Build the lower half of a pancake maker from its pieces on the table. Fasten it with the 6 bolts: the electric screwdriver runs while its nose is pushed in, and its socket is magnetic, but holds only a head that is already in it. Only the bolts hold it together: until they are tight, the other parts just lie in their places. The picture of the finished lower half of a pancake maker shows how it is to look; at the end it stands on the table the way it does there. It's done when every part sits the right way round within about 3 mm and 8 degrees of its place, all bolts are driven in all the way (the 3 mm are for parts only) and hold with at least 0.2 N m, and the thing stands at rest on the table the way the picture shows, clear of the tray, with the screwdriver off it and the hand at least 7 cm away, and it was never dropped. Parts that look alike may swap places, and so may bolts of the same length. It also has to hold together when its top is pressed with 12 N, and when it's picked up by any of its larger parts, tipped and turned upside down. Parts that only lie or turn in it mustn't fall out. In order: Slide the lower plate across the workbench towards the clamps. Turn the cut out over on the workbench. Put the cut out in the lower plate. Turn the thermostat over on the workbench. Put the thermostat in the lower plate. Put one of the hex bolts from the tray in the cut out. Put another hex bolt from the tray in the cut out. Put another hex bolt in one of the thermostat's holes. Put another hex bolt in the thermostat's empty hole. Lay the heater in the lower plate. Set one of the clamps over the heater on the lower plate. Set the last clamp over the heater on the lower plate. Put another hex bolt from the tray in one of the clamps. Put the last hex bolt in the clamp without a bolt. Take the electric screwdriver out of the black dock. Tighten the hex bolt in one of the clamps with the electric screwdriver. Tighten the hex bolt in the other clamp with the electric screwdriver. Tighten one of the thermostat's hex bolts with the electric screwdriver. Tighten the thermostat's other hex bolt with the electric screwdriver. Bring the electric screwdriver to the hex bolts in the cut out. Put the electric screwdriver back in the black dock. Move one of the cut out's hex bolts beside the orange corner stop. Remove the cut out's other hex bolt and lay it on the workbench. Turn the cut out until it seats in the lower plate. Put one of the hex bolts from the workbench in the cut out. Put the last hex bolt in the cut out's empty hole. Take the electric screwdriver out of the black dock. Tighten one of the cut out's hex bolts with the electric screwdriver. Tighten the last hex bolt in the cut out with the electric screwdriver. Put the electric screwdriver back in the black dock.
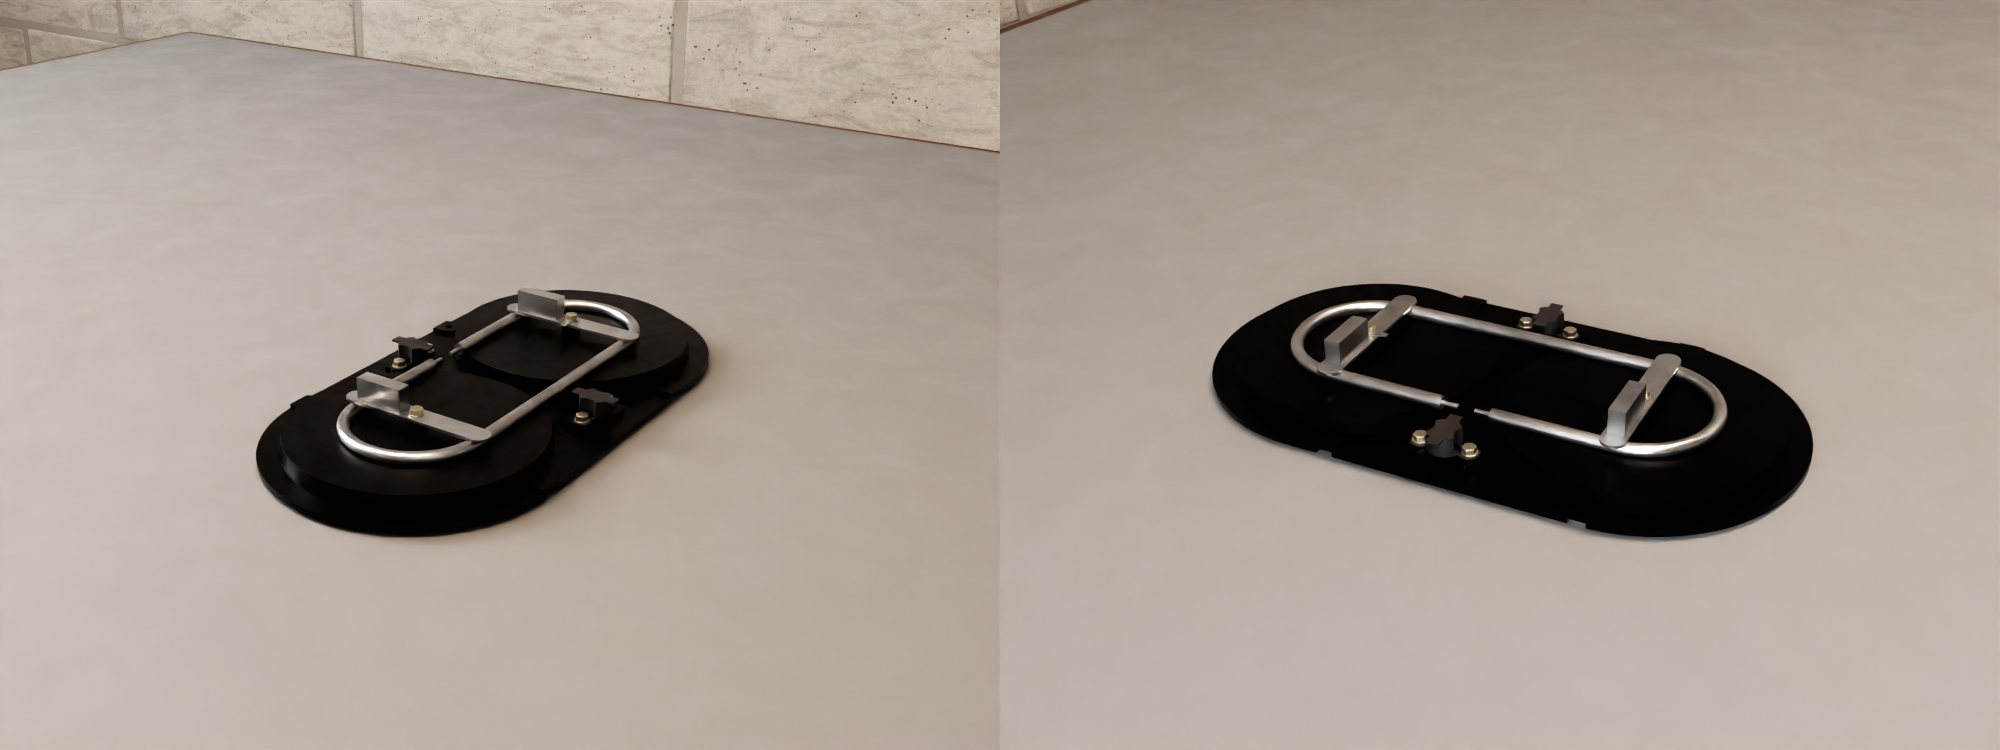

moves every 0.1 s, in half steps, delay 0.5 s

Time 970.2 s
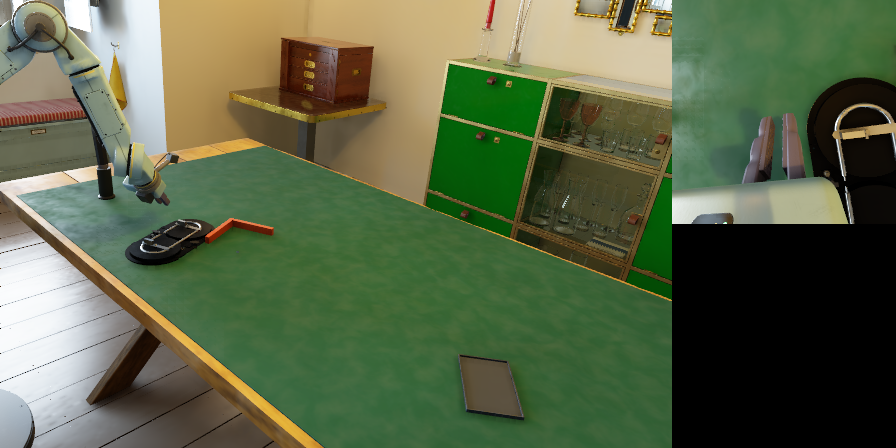C524 R398645580523579556591503459011e348532542

R535502442486530515500
R535500440488530515500
R535500440488530515500
R533500443488528515500
R532502447490526517500
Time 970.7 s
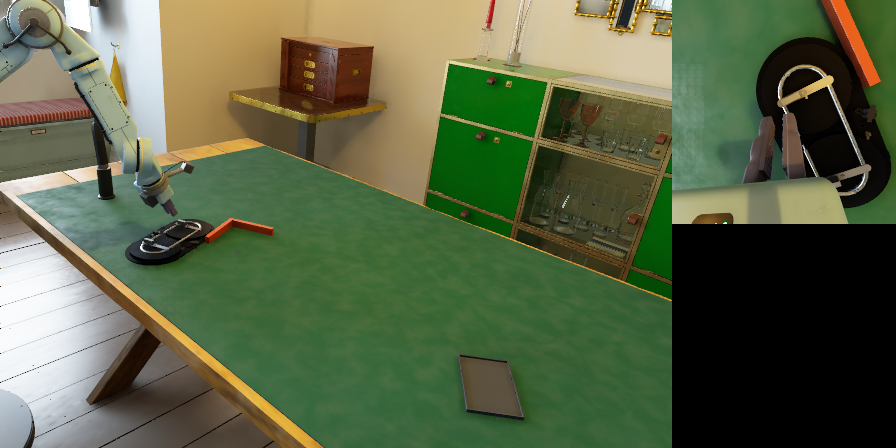C524 R407645563526589536576504436011e349532542

R527512455492522513500
R520526468495516508500
R510530483498510504500
R505524492500504502500
R500512498
